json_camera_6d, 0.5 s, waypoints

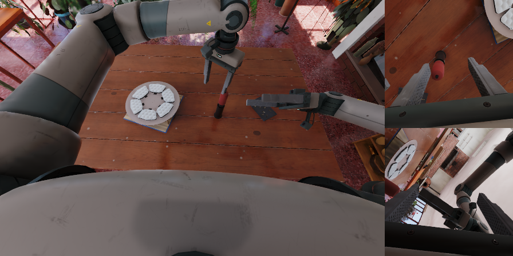R 232 -99 496, -100 -5 2, -2 8 -100, 120. L 95 -179 575, -2 42 91, -79 -56 24, 78. Base. Camera 705, -1 -43 -90
{"right": {"position": [0.232, -0.099, 0.496], "rotation": [-0.044, 0.996, 0.076, -0.022, 0.075, -0.997], "gripper": 0.120}, "left": {"position": [0.095, -0.179, 0.575], "rotation": [-0.614, 0.711, -0.342, -0.789, -0.564, 0.244], "gripper": 0.078}, "base": [0.000, 0.000, 0.000]}

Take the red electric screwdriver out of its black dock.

{"right": {"position": [0.229, -0.100, 0.496], "rotation": [-0.043, 0.996, 0.078, -0.025, 0.077, -0.997], "gripper": 0.120}, "left": {"position": [0.092, -0.180, 0.575], "rotation": [-0.614, 0.713, -0.340, -0.790, -0.562, 0.247], "gripper": 0.078}, "base": [0.000, -0.023, 0.001]}
